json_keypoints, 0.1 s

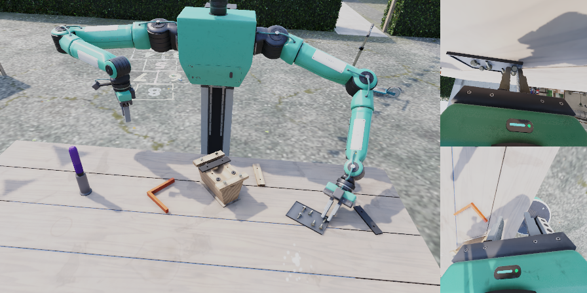R 361 -343 1014, 0 0 -100, -87 -50 0, 46. L 612 479 783, 57 -46 -68, 62 79 -1, 14. Base. Camera 1412 95 1659, -81 -4 -59, -7 100 4
{"right": {"points": [361.2, -343.6, 1133.6, 389.9, -326.5, 1013.7, 332.7, -359.7, 1013.5]}, "left": {"points": [543.1, 534.2, 864.1, 622.3, 492.5, 782.5, 601.6, 466.1, 782.7]}, "base": [0.0, 0.0, 0.000]}

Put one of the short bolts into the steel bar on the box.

{"right": {"points": [361.1, -343.9, 1133.6, 389.8, -326.7, 1013.8, 332.5, -359.8, 1013.5]}, "left": {"points": [543.6, 534.1, 868.3, 618.6, 487.5, 786.4, 606.1, 471.4, 786.6]}}
